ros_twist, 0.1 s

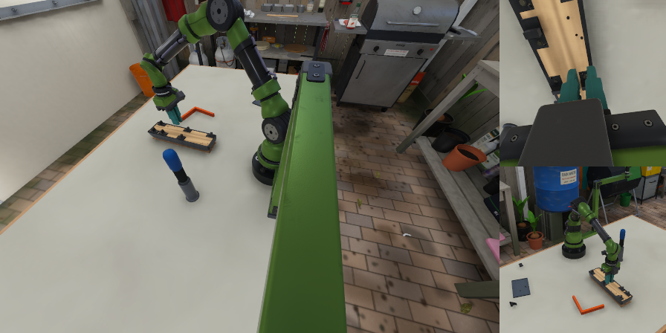R 447 -98 92, -5 0 -100, -10 -100 0, 13. Camera -3 427 540, 14 -60 -78, -97 -23 0

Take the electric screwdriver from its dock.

twist: {linear: {x: 0.000, y: 0.000, z: 0.005}, angular: {x: 0.00, y: 0.00, z: 0.00}}
gripper: {position: 0.013}
